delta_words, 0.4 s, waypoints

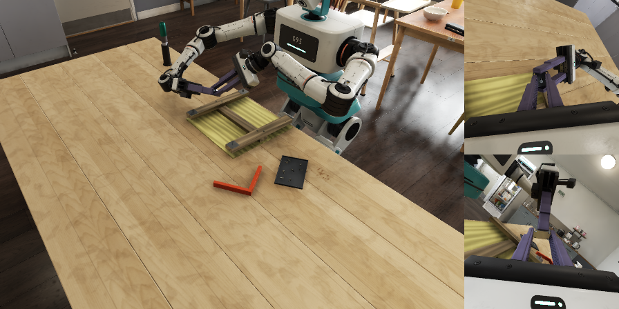R -73 684 1165, 81 -15 -57, -55 -54 -63, 37. L -63 674 1163, -76 64 10, -35 -54 76, 18. Base. Camera 839, 0 65 76, 100 1 0

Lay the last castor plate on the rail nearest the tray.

R right 1 near 1 tipaway 0 open 15 L right 0 tipaway 0 close 18 B500500500
